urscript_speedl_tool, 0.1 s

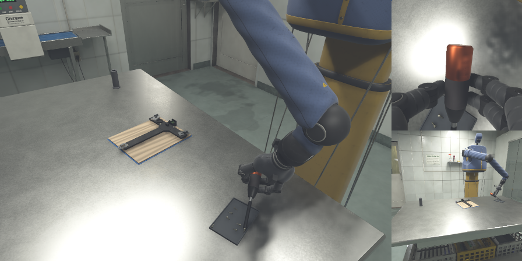R 191 594 619, -21 87 45, 94 31 -16, 27, tips 0 -26 176, 15 24 178, -15 24 178. Base. Camera 669, 0 54 84, 100 0 0

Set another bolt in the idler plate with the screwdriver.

speedl(in_tool([-0.047, -0.009, -0.015, -0.04, 0.05, 0.09]), a=5)
rq_move(234)
set_thumb([0.000, 0.000, 0.000])
set_index([0.000, 0.000, 0.000])
set_middle([0.000, 0.000, 0.000])
set_base([0.000, 0.000, 0.00])
